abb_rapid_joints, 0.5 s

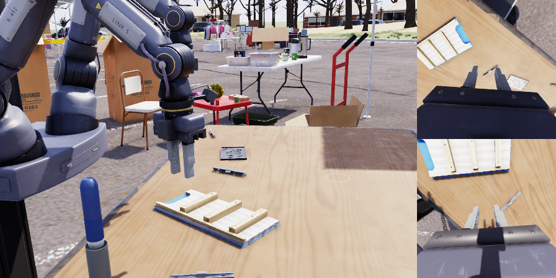R joints -28 46 -39 90 11 49 113, 518 -200 943, 2 2 -100, 85 -52 1, 32. L joints -42 24 -37 106 -6 57 37, 420 172 1032, 0 0 -100, -45 90 0, 38. Torso joints 553. Base. Camera 755 -965 1231, -22 94 -27, 98 22 -4
T_ROB_R: MoveAbsJ [-27.7,45.9,-38.8,90.4,10.5,49.3,113.5], vmax, fine, tool0;
T_ROB_R: g_MoveTo 32.5;
T_ROB_L: MoveAbsJ [-41.9,24.3,-37.1,105.8,-6.4,57.0,37.0], vmax, fine, tool0;
T_ROB_L: g_MoveTo 37.5;
Set_torso [553.0];
Set_base [0.0,0.0,0.0];

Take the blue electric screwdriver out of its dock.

T_ROB_R: MoveAbsJ [-27.7,45.7,-38.9,90.6,10.5,49.3,113.4], vmax, fine, tool0;
T_ROB_L: MoveAbsJ [-42.0,24.2,-37.1,105.9,-6.5,57.1,37.1], vmax, fine, tool0;
Set_base [16.3,-0.2,0.0];
